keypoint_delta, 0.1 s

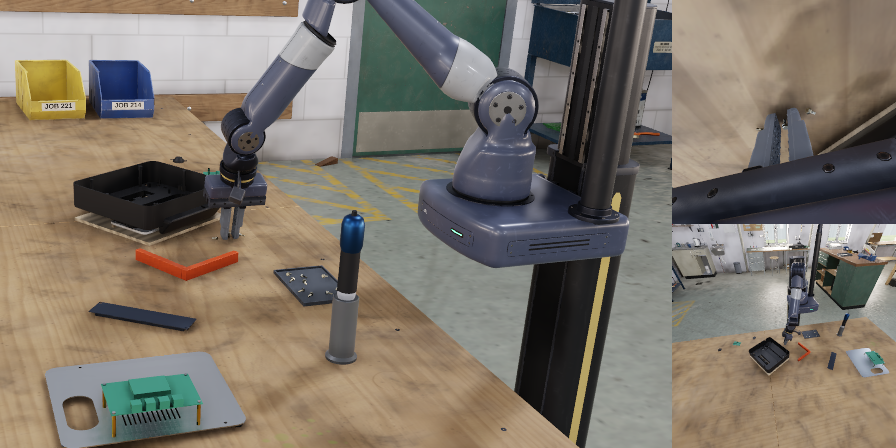R -159 648 1740, -10 97 23, -92 0 -39, 11. Base. Camera 664, 3 33 94, 100 -8 0

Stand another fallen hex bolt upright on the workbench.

B500500500
